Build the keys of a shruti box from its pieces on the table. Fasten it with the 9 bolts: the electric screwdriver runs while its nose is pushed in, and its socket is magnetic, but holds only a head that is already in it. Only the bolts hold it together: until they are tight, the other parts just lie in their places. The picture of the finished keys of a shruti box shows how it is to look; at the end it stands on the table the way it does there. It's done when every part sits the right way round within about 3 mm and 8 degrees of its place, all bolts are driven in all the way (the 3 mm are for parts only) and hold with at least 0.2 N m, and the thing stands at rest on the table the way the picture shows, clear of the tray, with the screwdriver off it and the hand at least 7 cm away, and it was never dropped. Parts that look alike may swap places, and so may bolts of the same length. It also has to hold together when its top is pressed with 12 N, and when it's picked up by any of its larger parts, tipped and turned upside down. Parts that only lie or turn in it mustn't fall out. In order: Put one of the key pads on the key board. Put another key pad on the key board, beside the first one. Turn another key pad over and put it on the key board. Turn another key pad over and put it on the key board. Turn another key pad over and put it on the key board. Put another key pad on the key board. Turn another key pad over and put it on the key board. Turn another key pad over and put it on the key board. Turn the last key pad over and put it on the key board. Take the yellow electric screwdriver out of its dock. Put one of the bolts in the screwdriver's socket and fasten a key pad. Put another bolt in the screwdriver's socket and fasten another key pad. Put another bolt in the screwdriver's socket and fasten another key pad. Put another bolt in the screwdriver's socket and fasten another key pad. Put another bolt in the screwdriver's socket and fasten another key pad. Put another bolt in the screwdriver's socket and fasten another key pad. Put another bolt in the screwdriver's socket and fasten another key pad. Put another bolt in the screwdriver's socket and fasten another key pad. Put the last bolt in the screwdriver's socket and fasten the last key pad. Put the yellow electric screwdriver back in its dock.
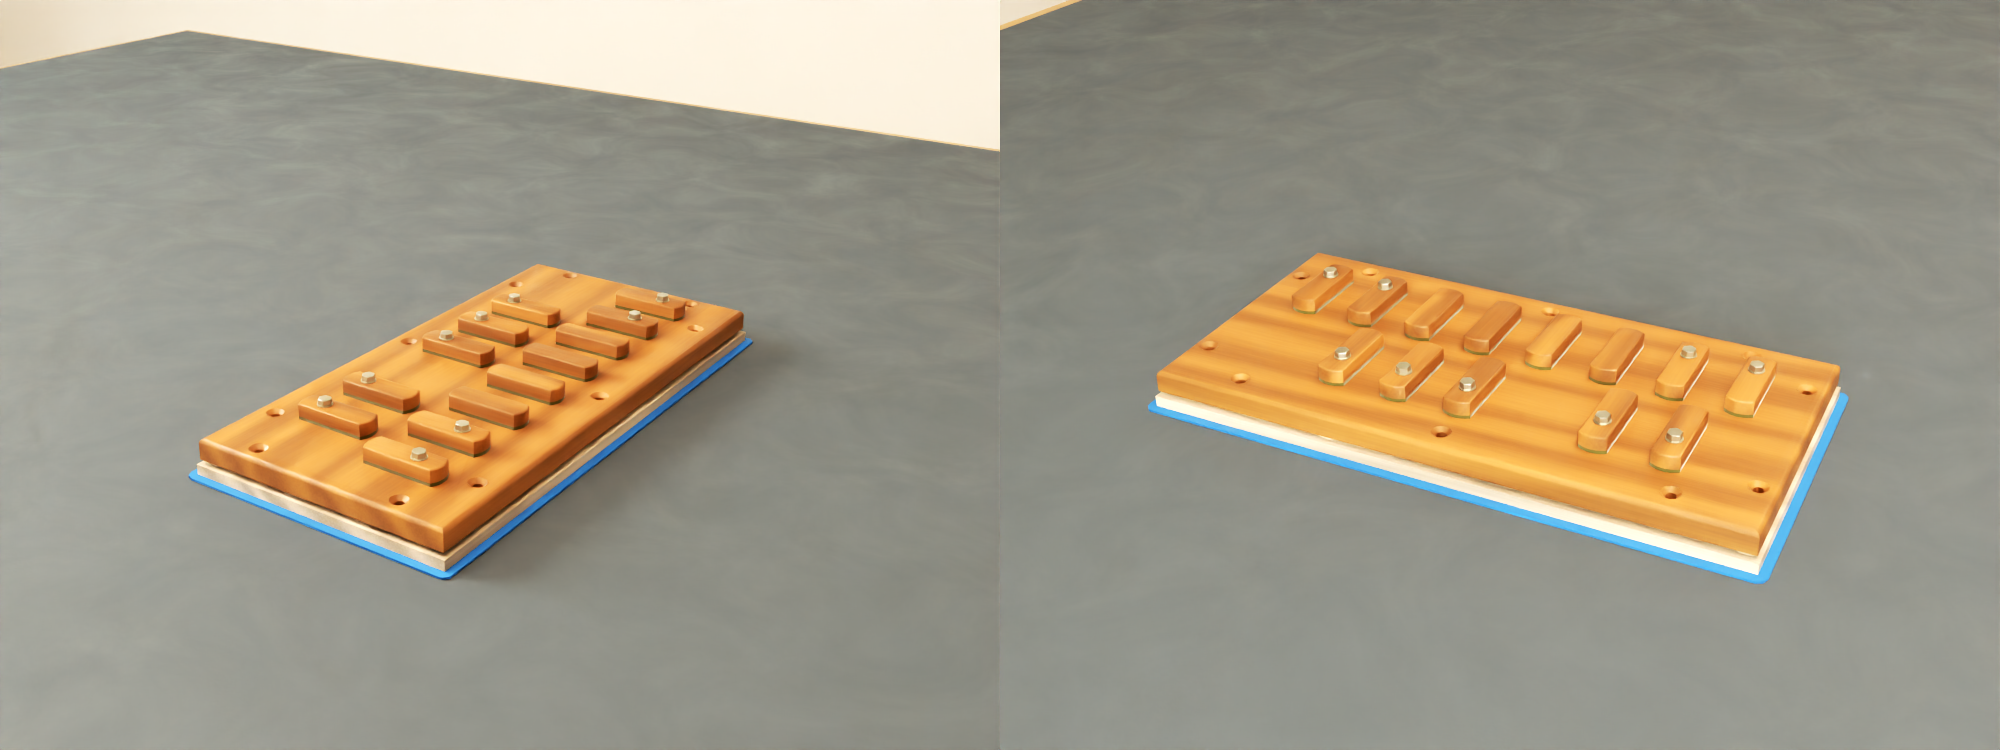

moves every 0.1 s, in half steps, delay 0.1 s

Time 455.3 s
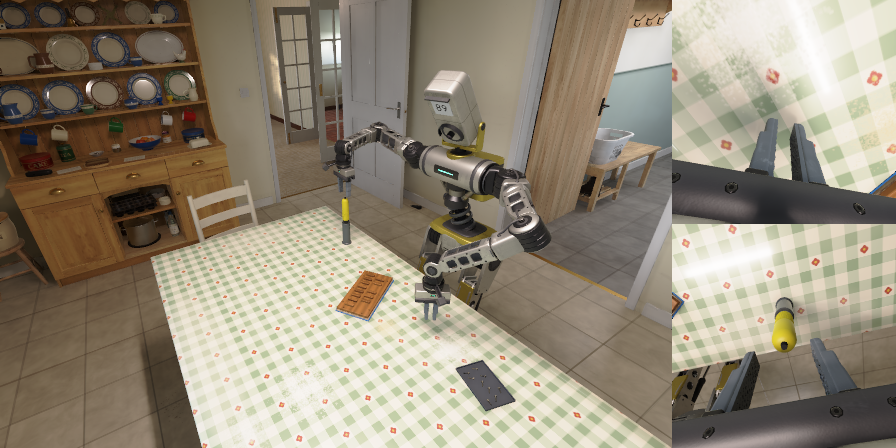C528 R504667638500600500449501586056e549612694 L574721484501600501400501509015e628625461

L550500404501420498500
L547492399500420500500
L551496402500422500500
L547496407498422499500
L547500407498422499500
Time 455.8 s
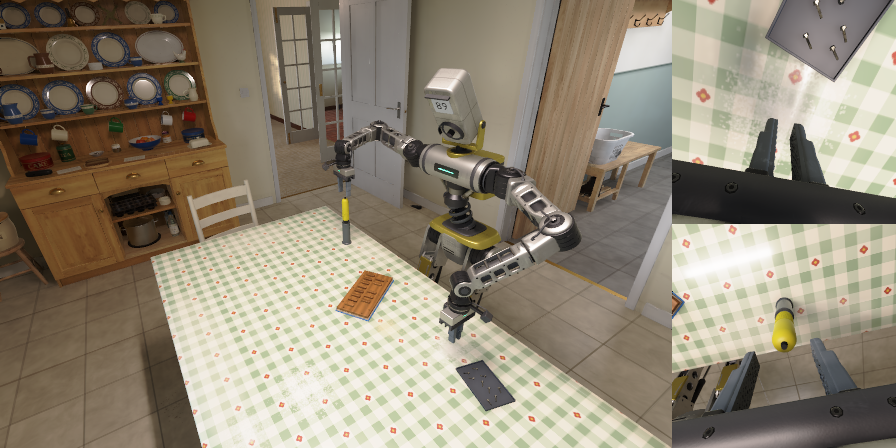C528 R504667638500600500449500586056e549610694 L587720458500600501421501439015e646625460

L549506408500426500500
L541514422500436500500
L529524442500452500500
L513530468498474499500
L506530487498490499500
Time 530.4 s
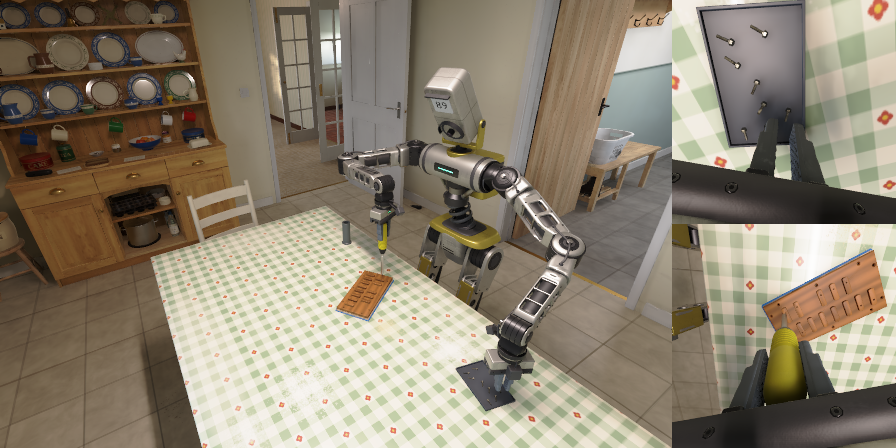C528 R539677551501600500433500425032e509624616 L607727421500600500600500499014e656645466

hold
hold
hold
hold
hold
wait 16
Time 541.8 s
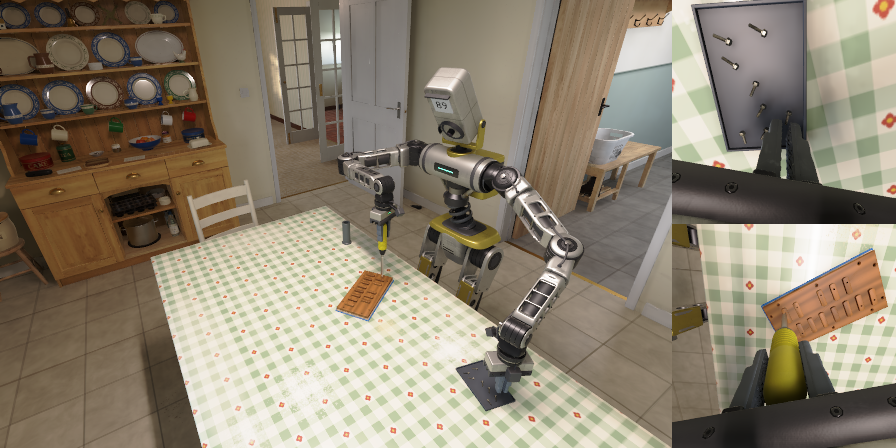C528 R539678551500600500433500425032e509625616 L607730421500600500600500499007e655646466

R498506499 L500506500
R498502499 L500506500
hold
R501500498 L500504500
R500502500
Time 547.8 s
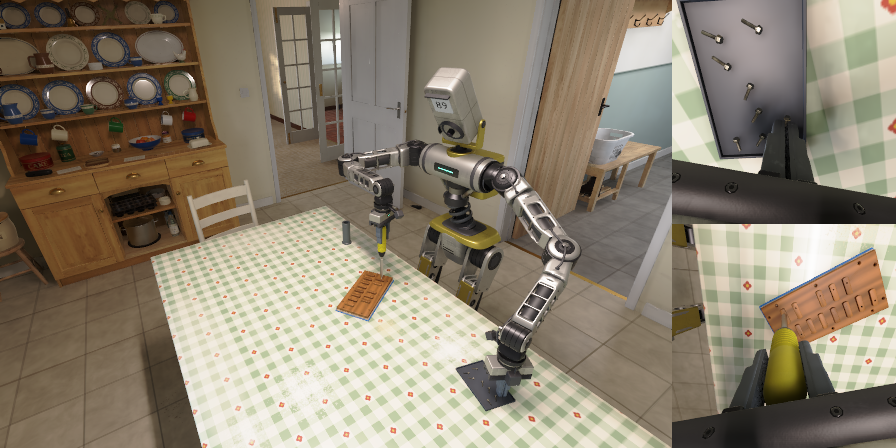C528 R538680550501600500433500425032e509626616 L607733420500600500600500500001e654647466

hold
R500500500
hold
R500500500
hold
R500500500
hold
R502502501
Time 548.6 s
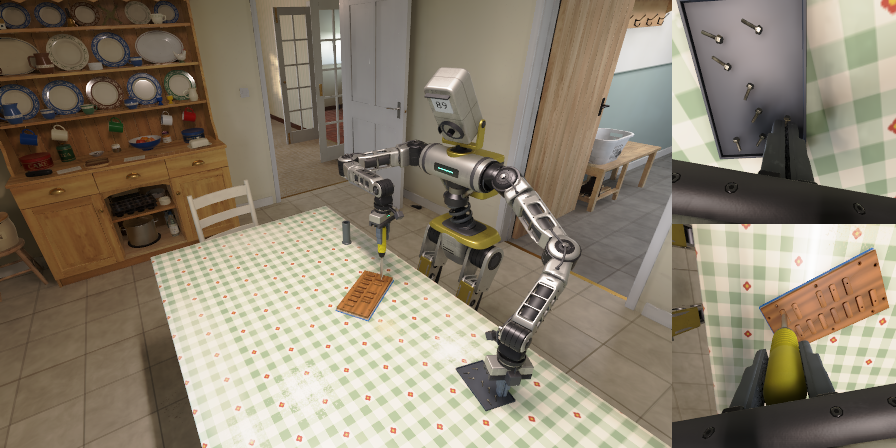C528 R538680550501600500433500425032e509626616 L607733420500600500600500500001e654647466

hold
R502504501
hold
hold
R500504500
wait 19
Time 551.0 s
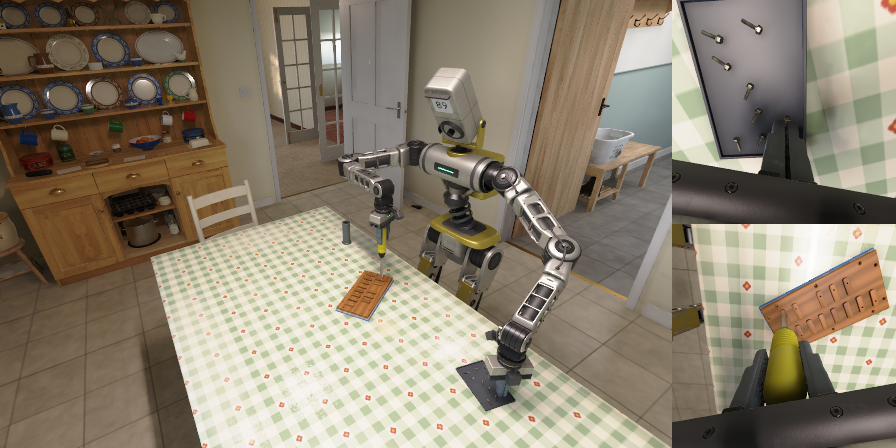C528 R538681550500600500433500425032e509626616 L607733420500600500600500500001e654647466

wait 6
R500496500
R501492498
R501492498
hold
R500498500
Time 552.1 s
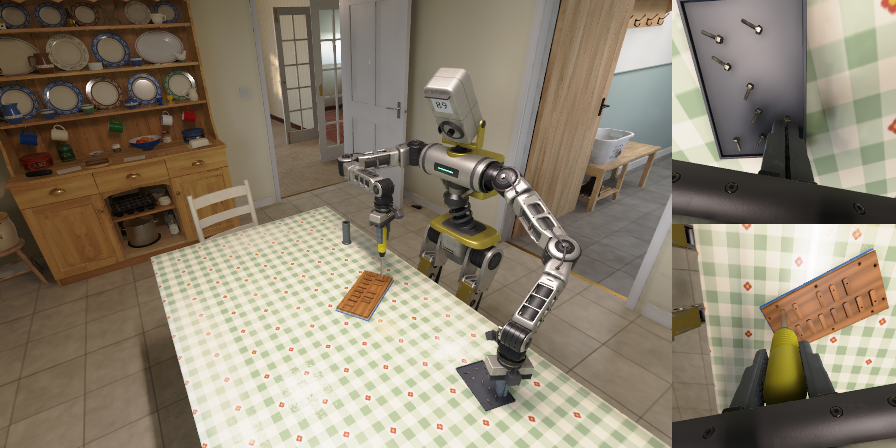C528 R538680550501600500433500425032e509626616 L607733420500600500600500500001e654647466

R499500502
hold
hold
R500500500
hold
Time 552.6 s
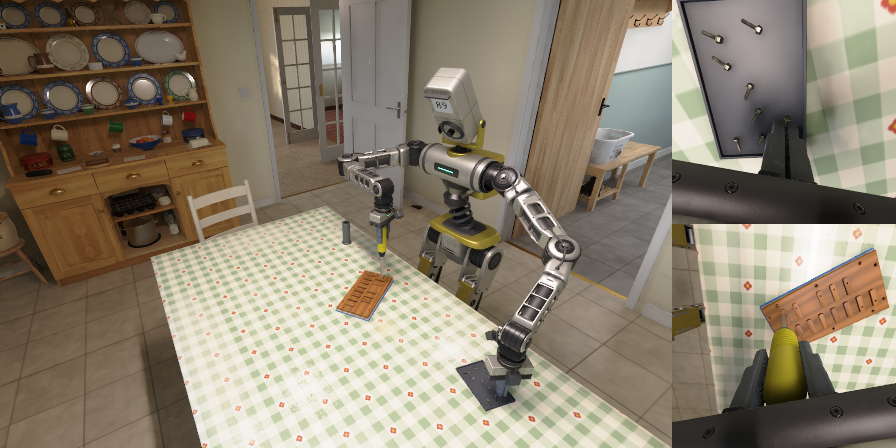C528 R538680550501600500433500425032e509626616 L607733420500600500600500500001e654647466

R501500498
R501500498
hold
R499500502
R499500502
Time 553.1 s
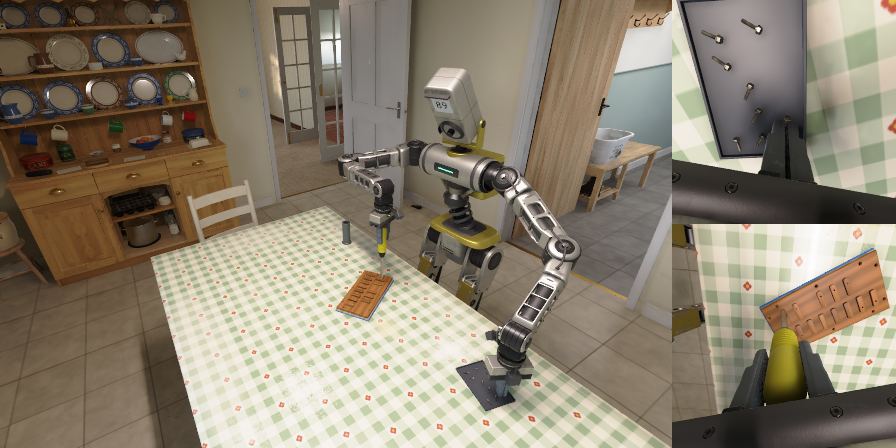C528 R538681550501600500433500425032e509626616 L607733420500600500600500500001e654647466

R500502500
R501502498
R501502498
hold
hold
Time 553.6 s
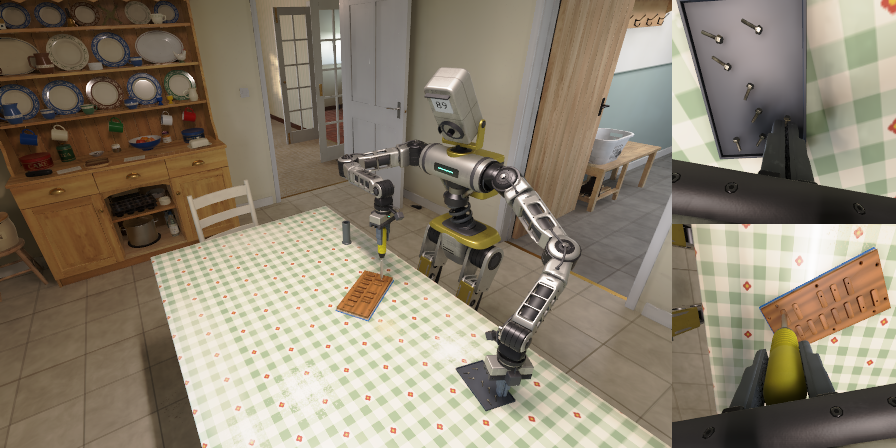C528 R538681550500600500433500425032e509627616 L607733420500600500600500500001e654647466

hold
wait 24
R500502500 L499486502
R502508501 L496468505502500501500
R502510501 L485462525507494506500
R502508501 L471470550513488514500
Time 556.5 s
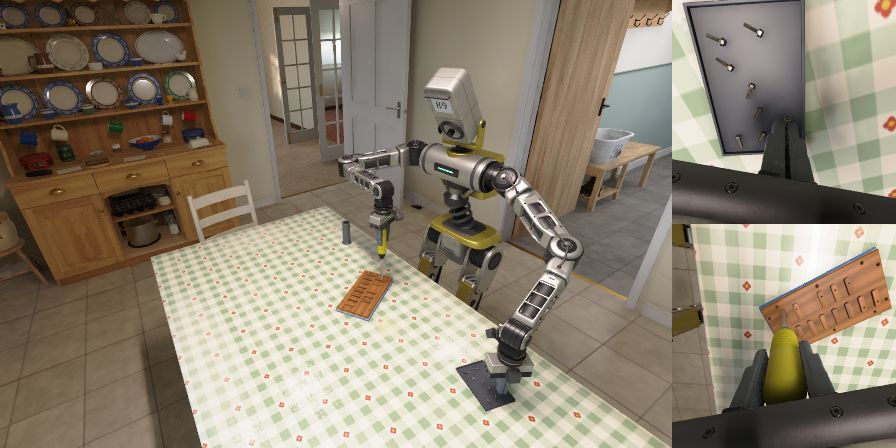C528 R538682550500600500433500425032e509627616 L607729421500600501600500499001e656646466

R500510500 L457482571517484519500
R500512500 L447488585523482523500
R500514500 L443490592524480524500
R500514500 L443490592527478522500
L443490592529480523500
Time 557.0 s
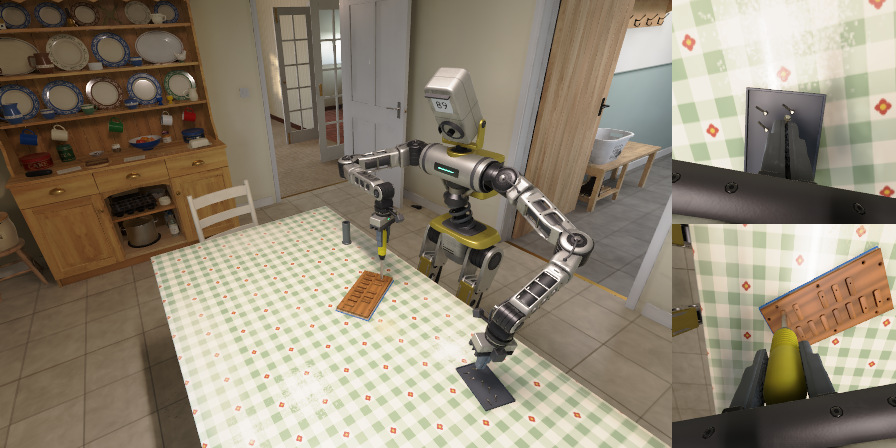C528 R538684550500600500433500425032e509628616 L595724440482597515597516516001e662643467

R498512499 L441488591529480523500
L443488592529480521500e506504502
L444490594530482519500
L442490594532484519500
L442490596532484519500
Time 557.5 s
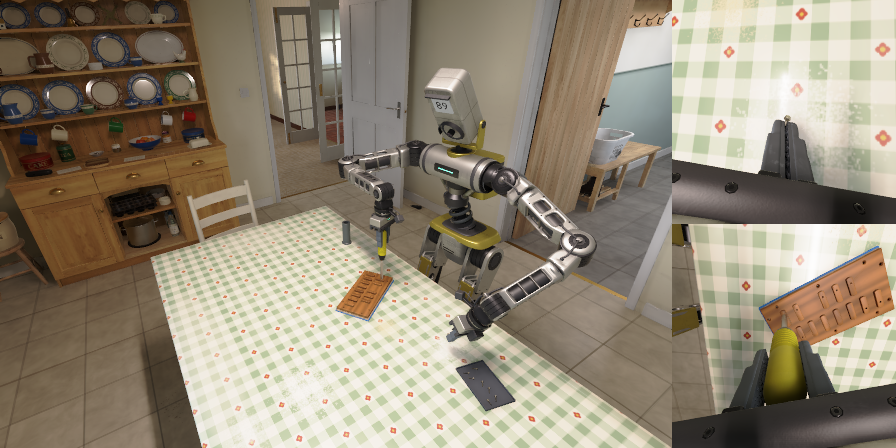C528 R538684550500600501434501425032e509628616 L580721465459585534588527539001e665644468

R499512502 L447490593532484518500
L449490592534484518500
L448490589535486516500
L444486588535488516500
L444484588535488516500
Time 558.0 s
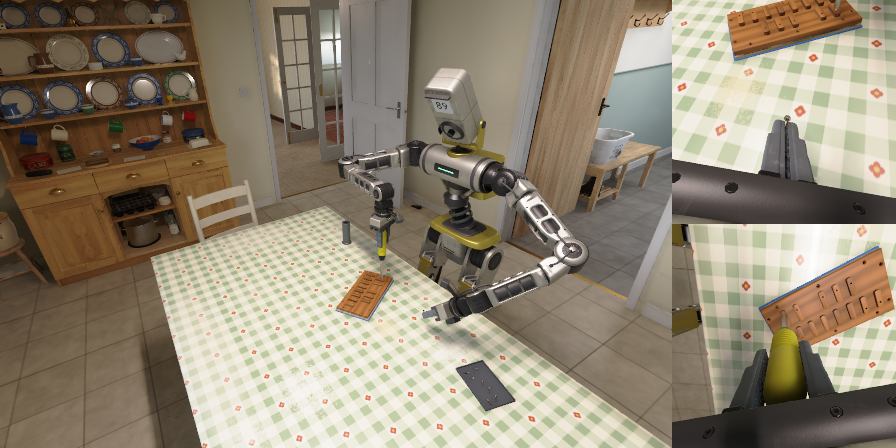C528 R538684550500600500434500425032e509628616 L565718490441563550576524560001e663653471

R498512499 L446484587535488514500
L448486589535490514500
L445486590535492514500e473560538
L448486589536494512500
R499512502 L451486584536494512500
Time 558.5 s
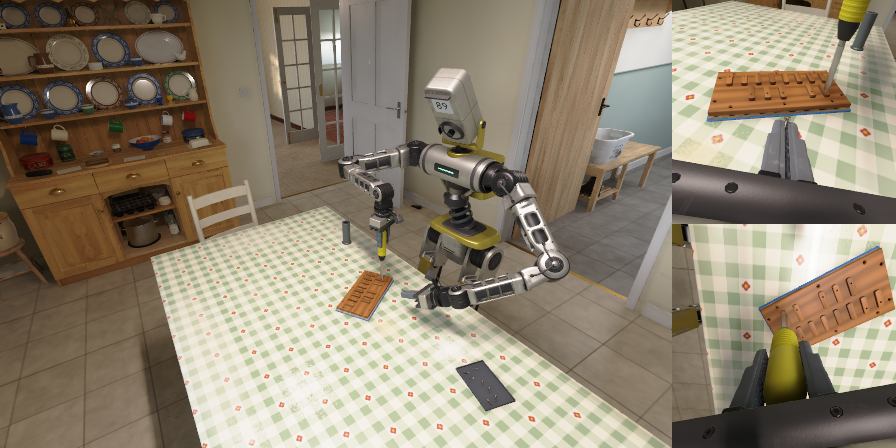C528 R538684550501600501434501425032e509628616 L550714515428535560567512573001e657668480

L462488566528496510500
L475492545519498505500
L488496521512498503500
L496500507
hold
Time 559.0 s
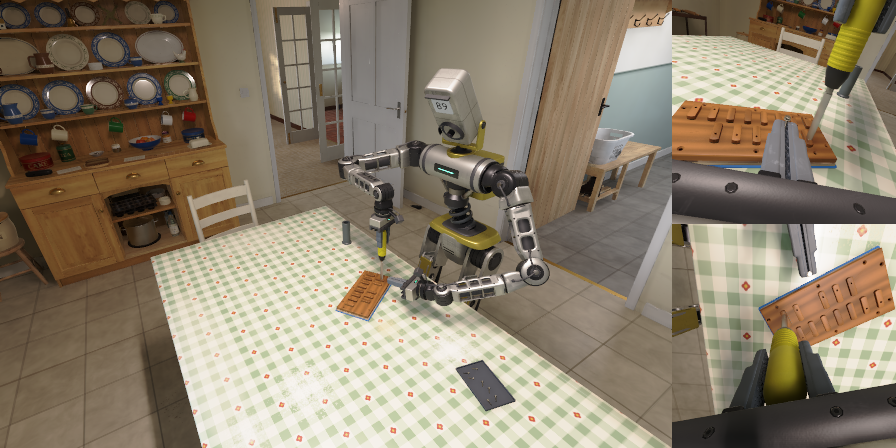C528 R538685550501600500434501425032e509629616 L541711530424515563564499577001e652680490

hold
hold
R499512502
hold
R500512500
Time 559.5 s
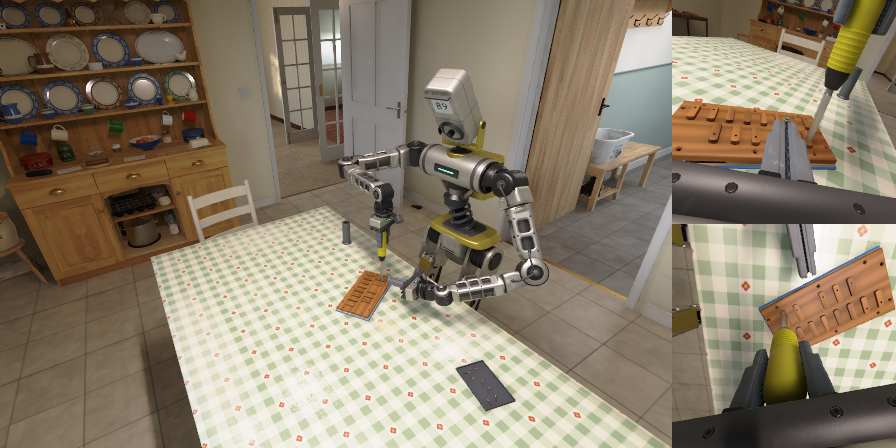C528 R538685550500600500434500425032e509629616 L541711530424515563564499577001e652680490

hold
hold
R499512502
hold
R499512502
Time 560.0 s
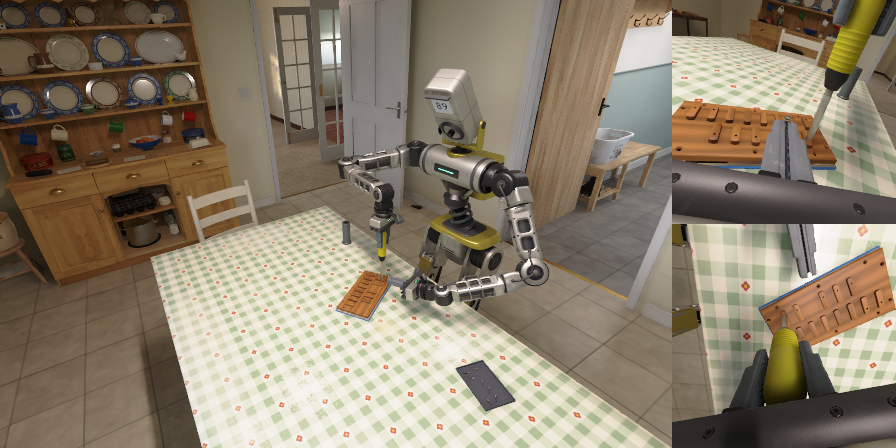C528 R538685550500600500434500425032e509629616 L541711530424515563564499577001e652680490

R500512500
hold
hold
hold
hold
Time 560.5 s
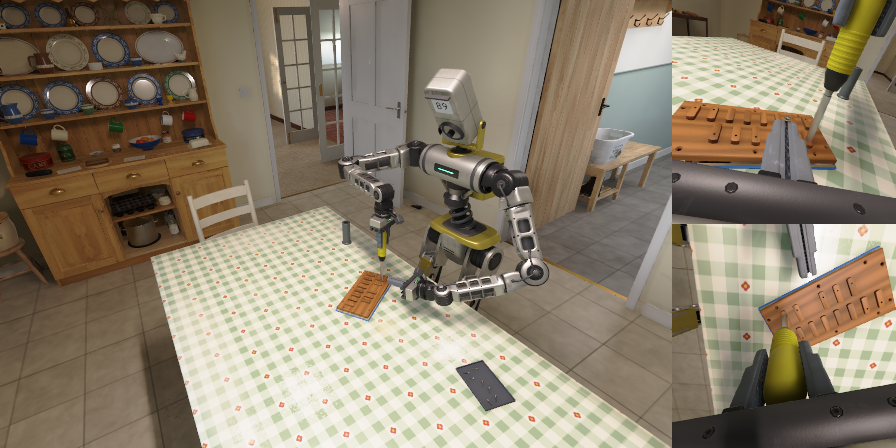C528 R538685550500600500434500425032e509629616 L541711530424515563564499577001e652680490

hold
R499512502498500499500
hold
R500512500
hold
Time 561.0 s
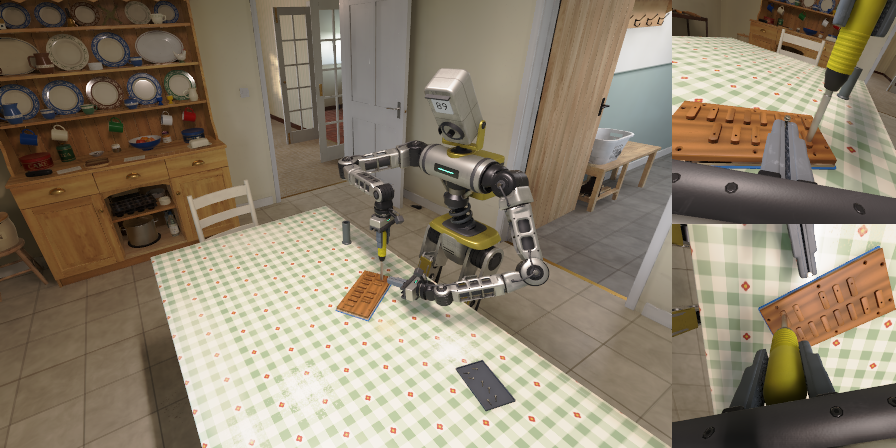C528 R538685551500600500434500425032e509629617 L541711530424515563564499577001e652680490

hold
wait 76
R500506500
R500498500
R500488500
R500478500
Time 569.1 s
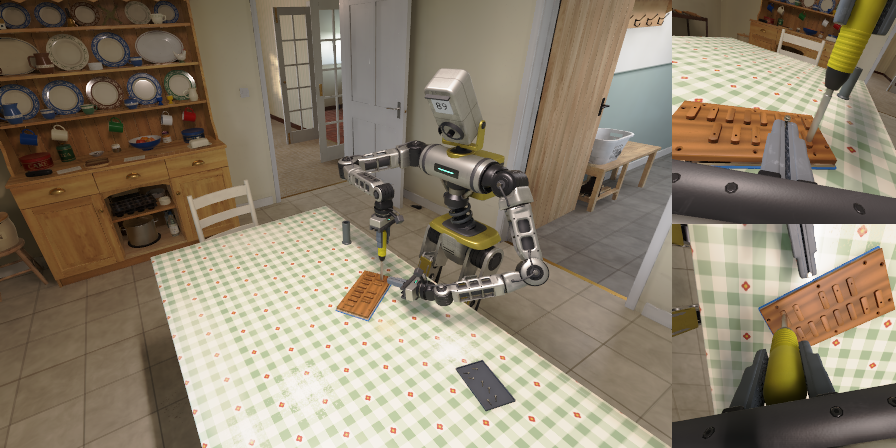C528 R538684550500600500434500425032e509629616 L541711530424515563564499577001e652680490

R502460494
R503442488
R504436472
R505432452
R507434438
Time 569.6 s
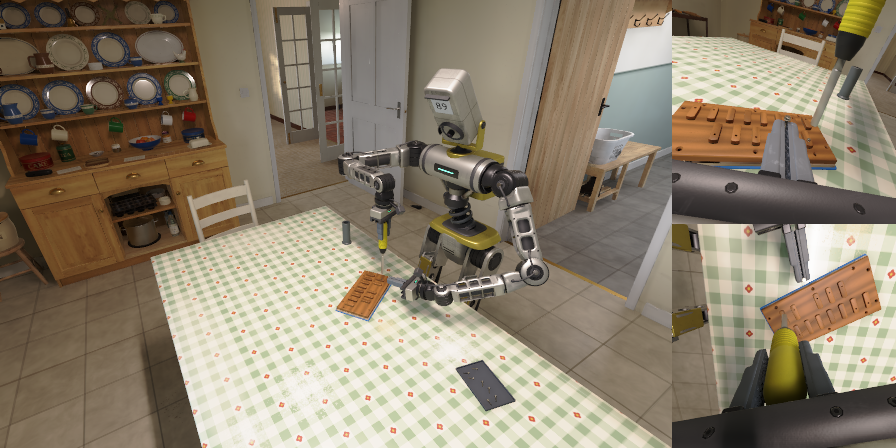C528 R539673548501600499434500425032e510623613 L541711530424515563564499577001e652680490

R508440434
R506456443
R503476459
R503496474
R502512486
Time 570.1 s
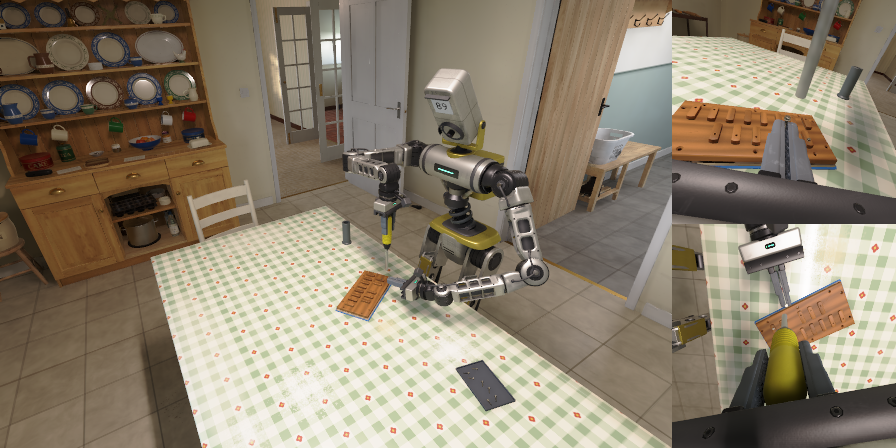C528 R541660533501600500434500425032e514616599 L541711530424515563564499577001e652680490

R500516494
R498508499
hold
hold
R500500500
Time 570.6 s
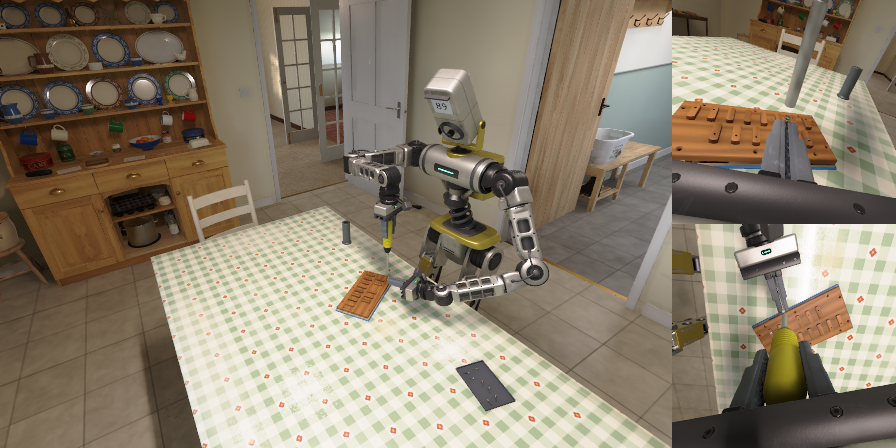C528 R541663531501600499434500425032e515617598 L541711530424515563564499577001e652680490

hold
hold
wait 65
R502500499502516501500
R505502495502540501500
R507502491499554502500
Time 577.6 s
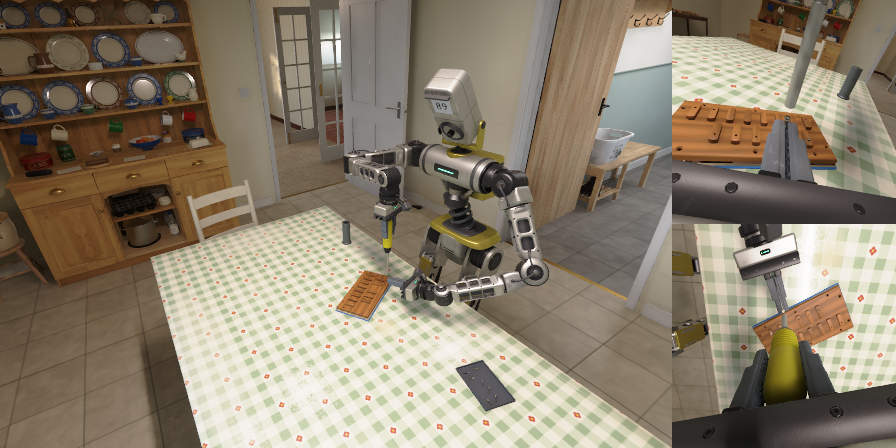C528 R541663531501600500430500428032e515617597 L541711530424515563564499577001e652680490

R507504491499556502500
R506504493500540500500
R503504497
R500502500
R500502500
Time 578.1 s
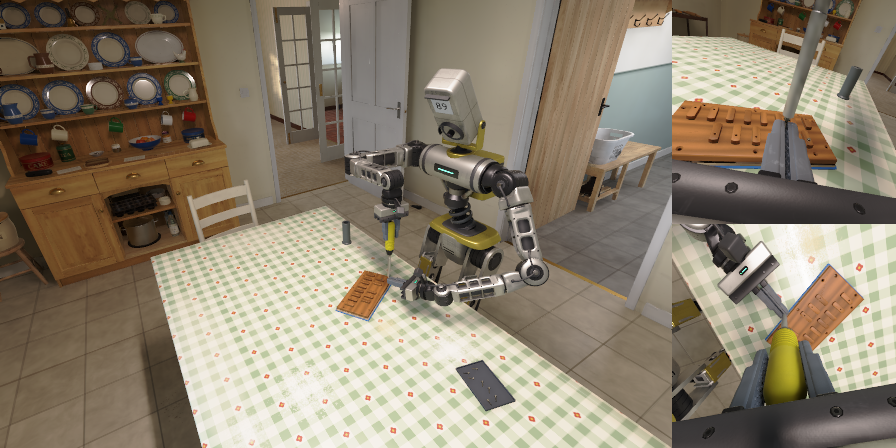C528 R542665529500600500409500459032e516617595 L541711530424515563564499577001e652680490

R498500499500496500500
R498500499500490500500
R501498498499486502500
R502496499499484502500
R502496499499484502500 L502500501
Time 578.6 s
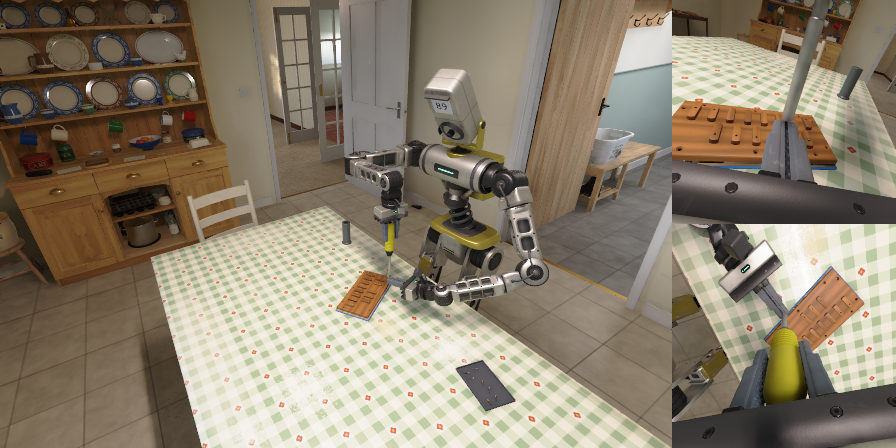C528 R542665529500600500411500454032e516618595 L541711530424515563564499577001e652680490

R503496503498486499500
R503496503498486499500
R501496502500484500500
R498496501500484500500
R494496500500486500500
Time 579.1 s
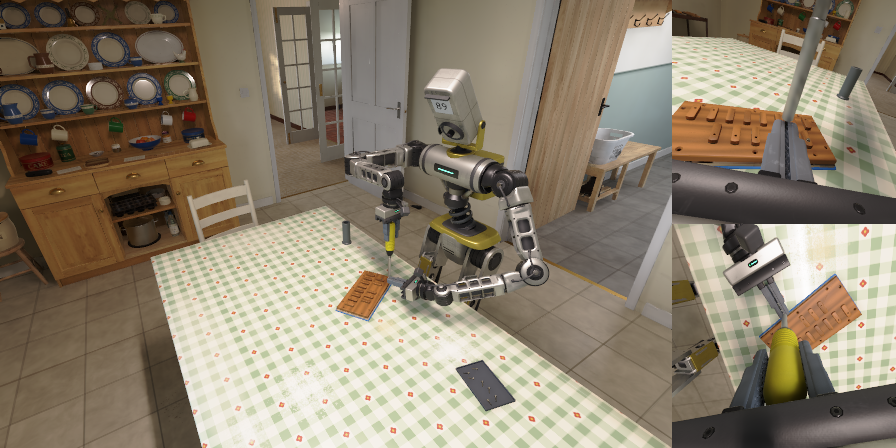C528 R543665529500600500419500441032e516618595 L541711530424515563564499577001e652680490

R496496499500502500500
R499496498499526502500
R501496496499540502500
R499496498499544502500
R498498499499528502500
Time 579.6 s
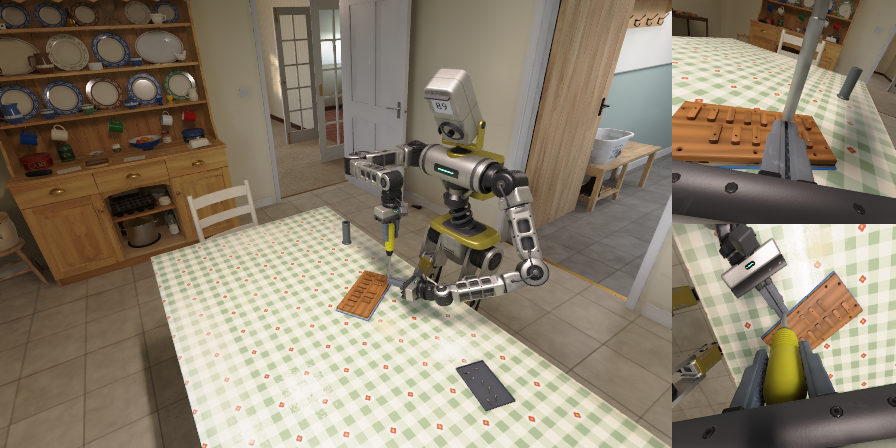C528 R542665529501600500413500451032e516618595 L541711530424515563564499577001e652680490

R498498499499504502500
R498498499499494502500
hold
hold
hold
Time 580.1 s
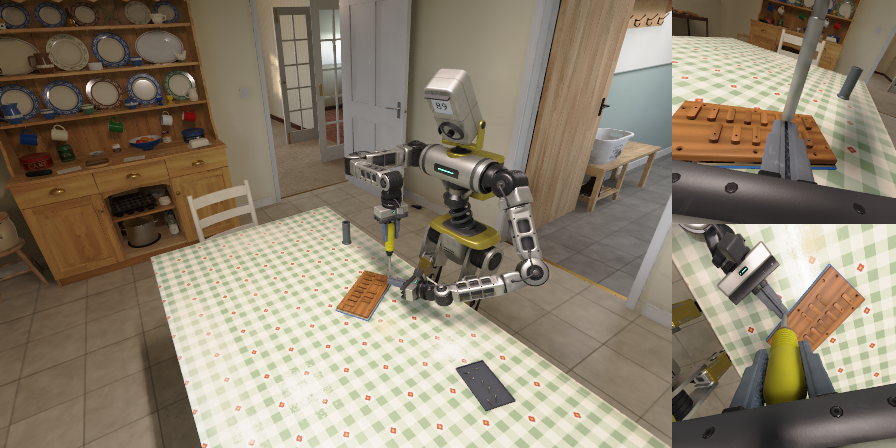C528 R542665529501600500409501459032e516618595 L541711530424515563564499577001e652680490

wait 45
L500500500500500500514
hold
L500500500
hold
hold
L509498490498500499500
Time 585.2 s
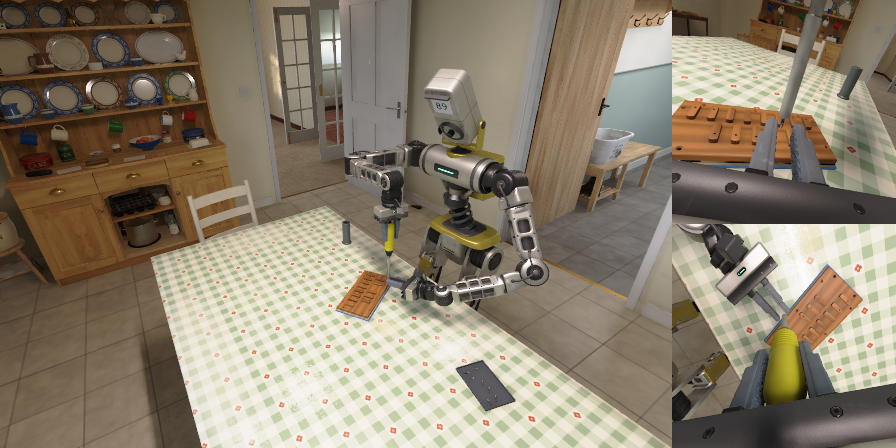C528 R542665529500600500409499459032e516618595 L541711530424515563564499577015e652680491

R501500502 L521496479
R498504508 L532498455485500500500
R493510517 L538502432470498498500
R486520534e484506535 L542506416457496496500
R477530552 L542510412450498494500e534430445
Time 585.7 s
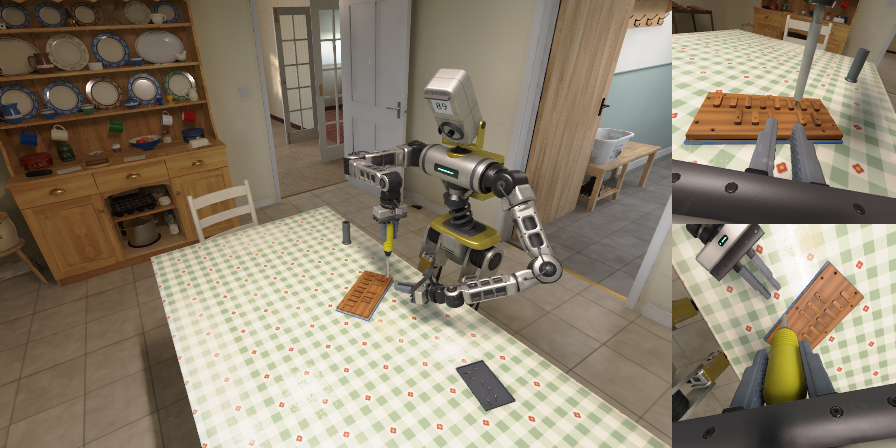C528 R541667531500600499409499459032e515618597 L549711518424526559563510577015e658674485

R471536558501500498500e478516562 L541512408446500493500
R472536554 L542512402446502491500e525426449
R481528538e489512540 L545510399445506489500
R493528519 L545514399448508487500
R497510503 L544508398448508485500
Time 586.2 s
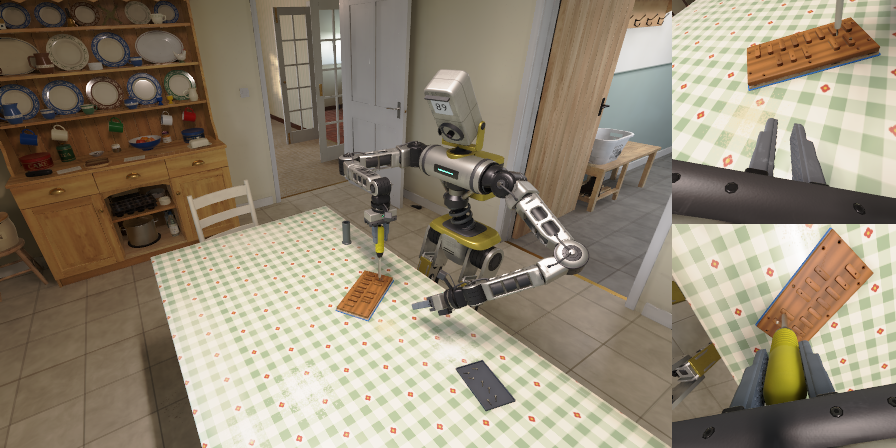C528 R535677544500600500409500459032e510624611 L561714492428558539567541562015e665655472

L547512401449510483500
R502500501 L547508399449512481500
L548508397452514480500
L550508396452516478500
L554508399453518474500
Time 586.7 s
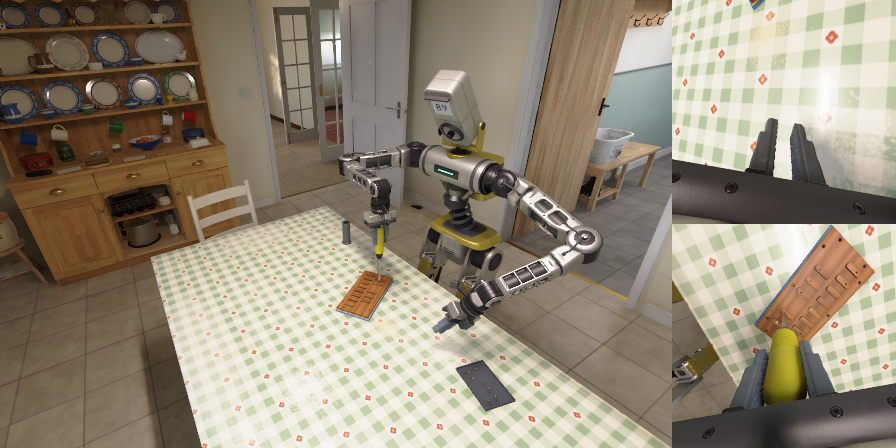C528 R535678544500600500409500459032e510624612 L573717465443581514580551531015e669641468

L554506399456520473500
L553506401458520472500
L551502400459520470500
L549500402459520468500
L551498400462520466500
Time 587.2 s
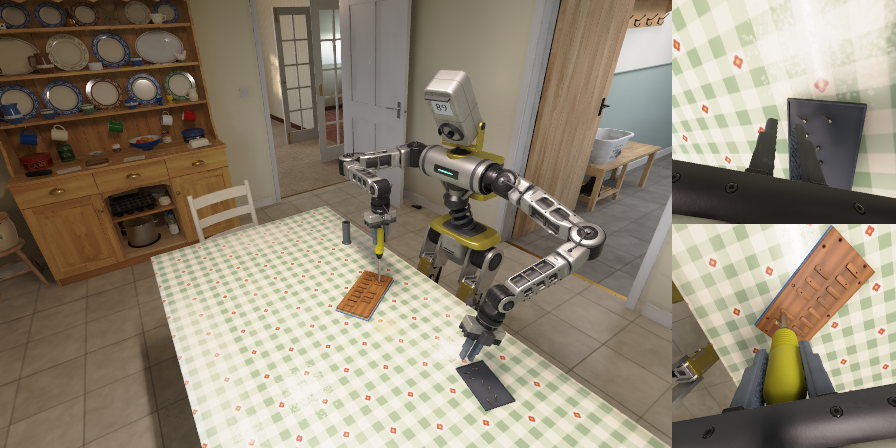C528 R535678544500600500409500459032e510624612 L588718438467593487594533496015e669638467

L556500399464522465500
L550510412470520467500
L535522435479514473500
L519532462486508484500
L507536483
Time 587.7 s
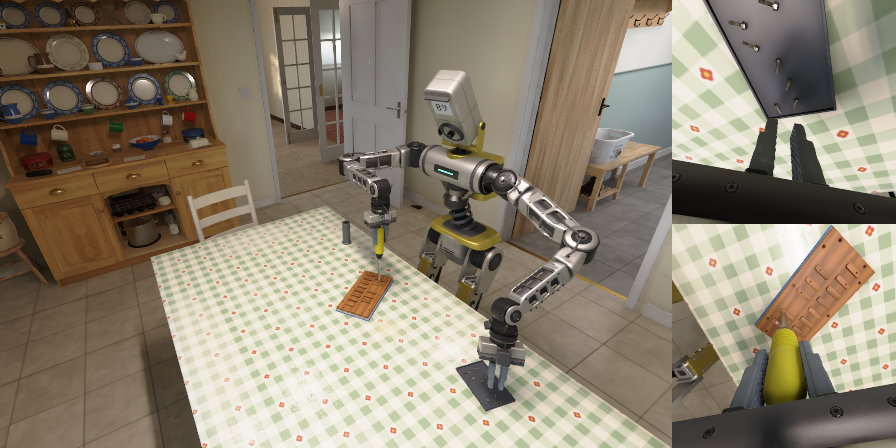C528 R535678544500600500409500459032e510624612 L600721415489593466597502475015e665640466

L501528496499502498500
hold
hold
L500500500
hold
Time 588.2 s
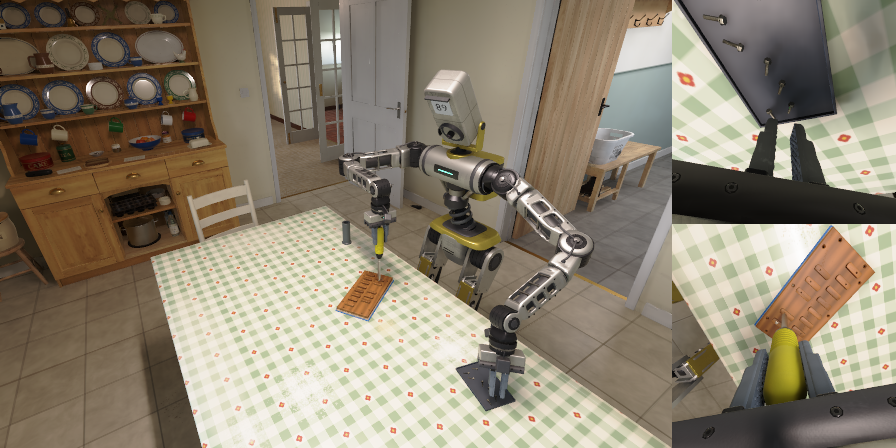C528 R535678544500600500409500459032e510624612 L601726414491593465596499473015e662644466

hold
hold
hold
hold
hold
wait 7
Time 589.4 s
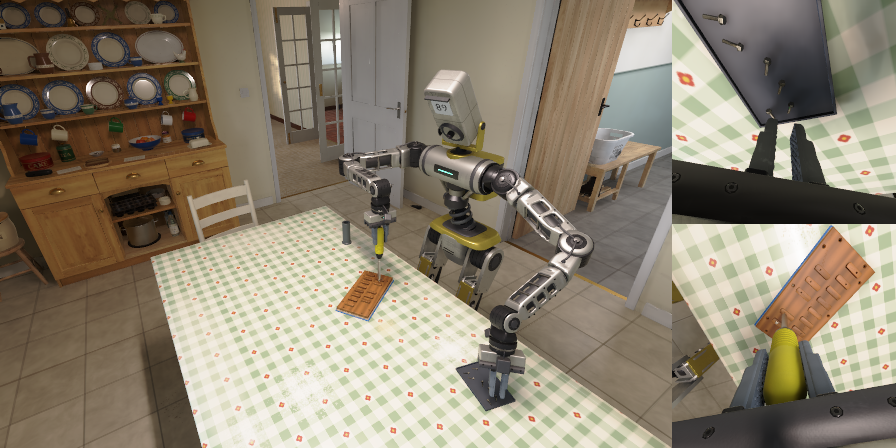C528 R535678544500600500409500459032e510624612 L601726414491593465596500473015e662644466

hold
hold
hold
hold
hold
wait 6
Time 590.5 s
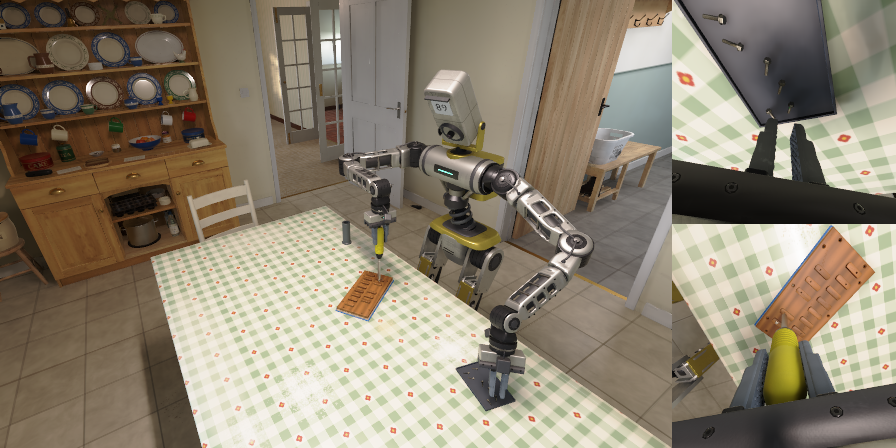C528 R535678544500600500409500459032e510624612 L601726414491593465596500473015e662644466

hold
hold
hold
hold
hold
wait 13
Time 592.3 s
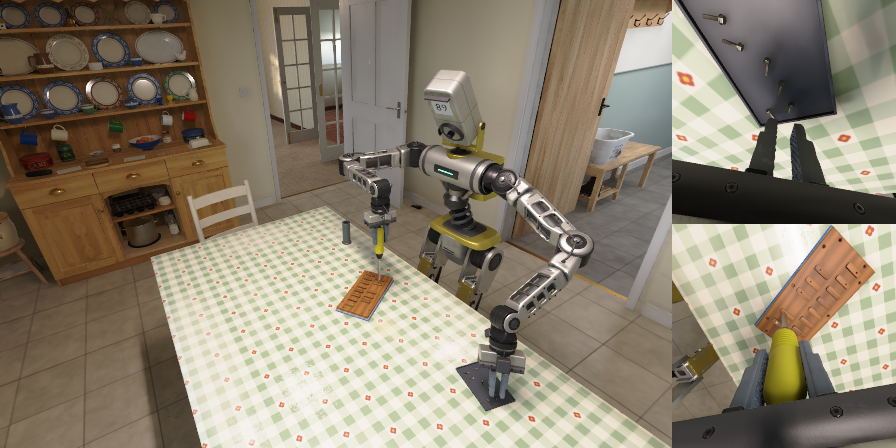C528 R535678544500600500409500459032e510624612 L601726414491593465596500473015e662644466

hold
hold
hold
hold
hold
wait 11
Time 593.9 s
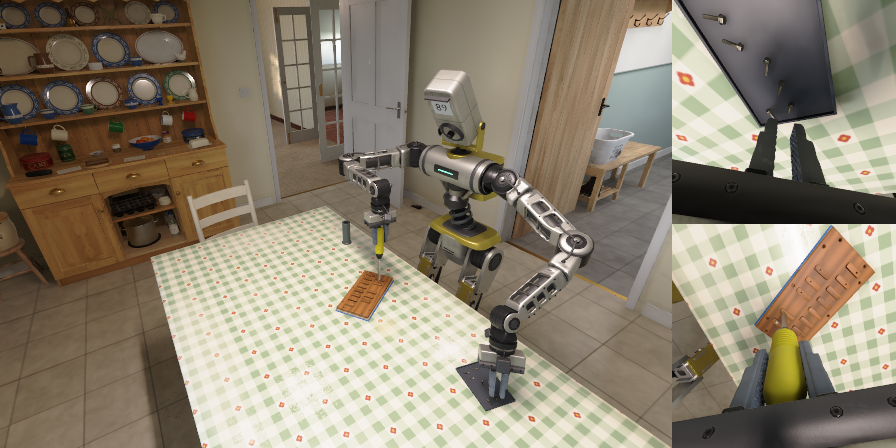C528 R535678544500600500409500459032e510624612 L601726414491593465596500473015e662644466

hold
hold
hold
hold
hold
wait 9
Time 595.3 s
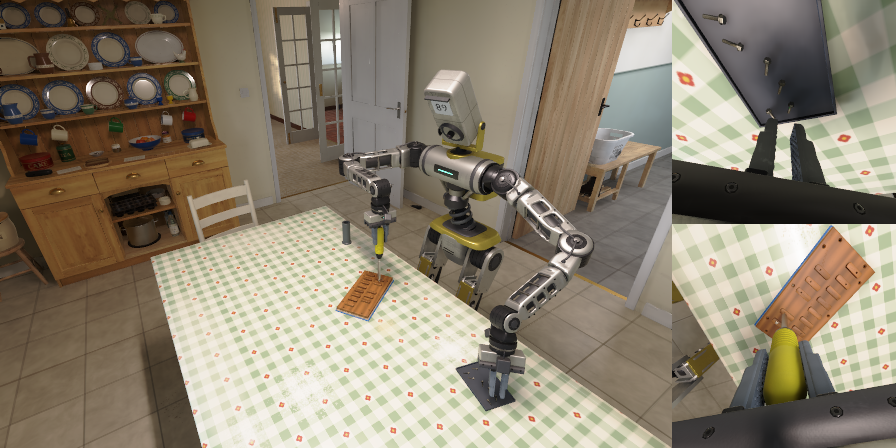C528 R535678544500600500409500459032e510624612 L601726414491593465596500473015e662644466

hold
hold
hold
hold
hold
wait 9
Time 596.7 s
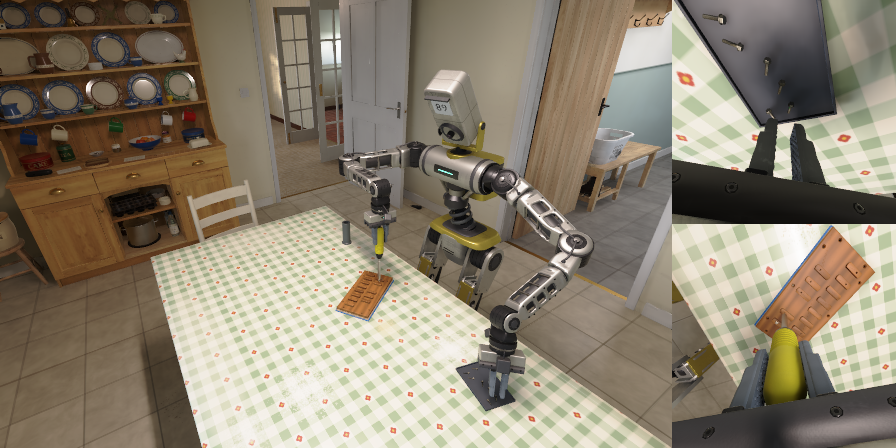C528 R535678544500600500409500459032e510624612 L601726414491593465596500473015e662644466

hold
hold
hold
hold
hold
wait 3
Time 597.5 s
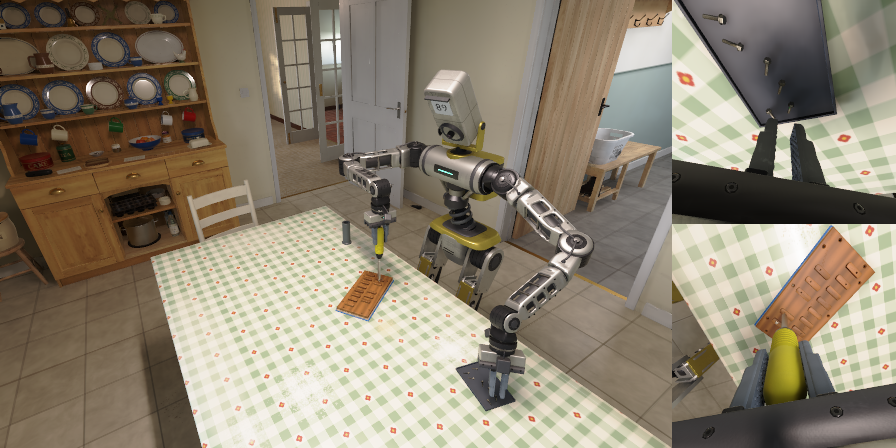C528 R535678544500600500409500459032e510624612 L601726414491593465596500473015e662644466

hold
hold
hold
hold
hold
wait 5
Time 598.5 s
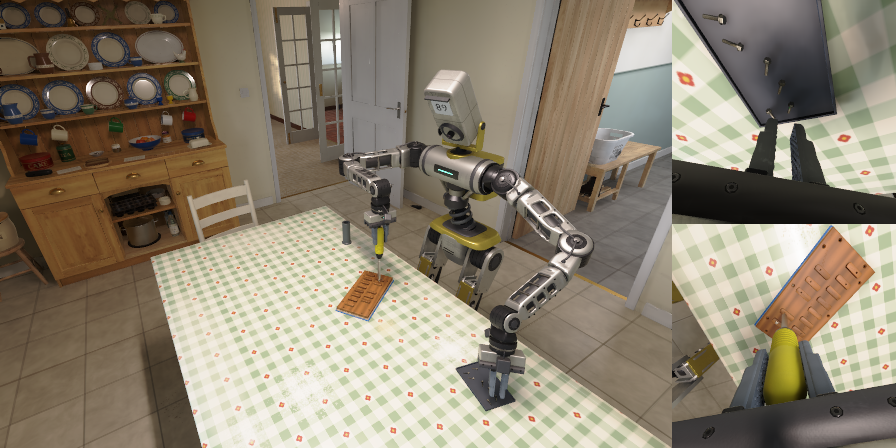C528 R535678544500600500409500459032e510624612 L601726414491593465596500473015e662644466

hold
hold
hold
hold
hold
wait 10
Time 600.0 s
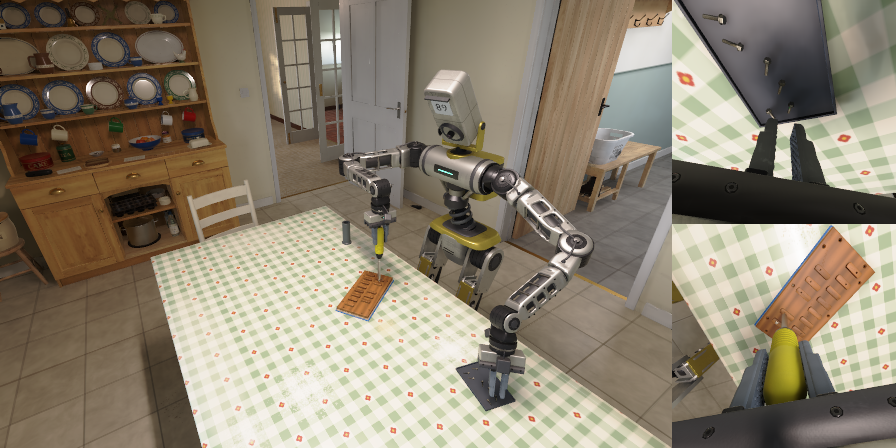C528 R535678544500600500409500459032e510624612 L601726414491593465596500473015e662644466

hold
hold
hold
hold
hold
hold
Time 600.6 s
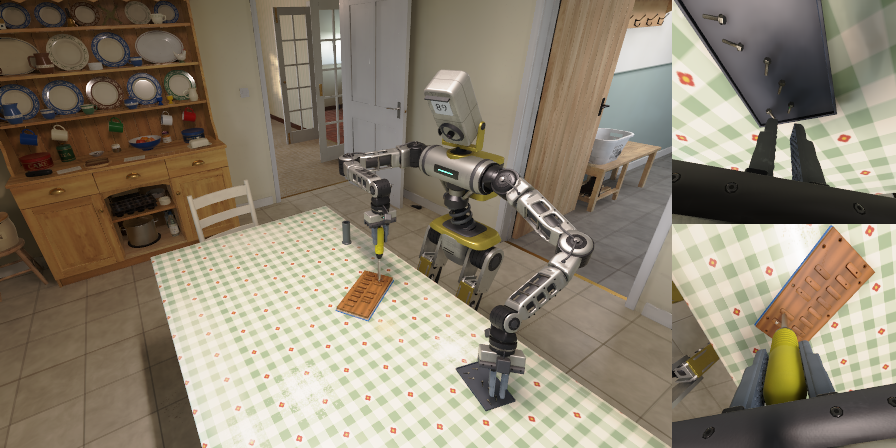C528 R535678544500600500409500459032e510624612 L601726414491593465596500473015e662644466

hold
L500502500500500500493
R500502500 L500512500
R500506500 L502522499500498500500
R500510500 L502520499
R500508500 L502512499
